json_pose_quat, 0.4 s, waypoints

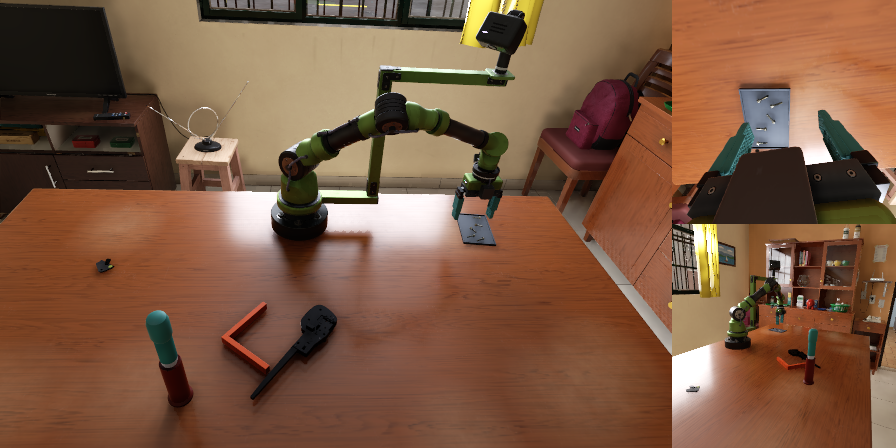R 61 498 90, 0 0 -100, 8 -100 0, 93. Camera 1037 26 797, -79 7 -61, 4 100 5
{"arm": {"position": [0.061, 0.498, 0.090], "rotation": [0.001, 0.999, 0.039, 0.000], "gripper": 0.093}}

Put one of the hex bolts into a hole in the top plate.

{"arm": {"position": [0.060, 0.507, 0.079], "rotation": [0.001, 0.969, 0.247, 0.001], "gripper": 0.083}}
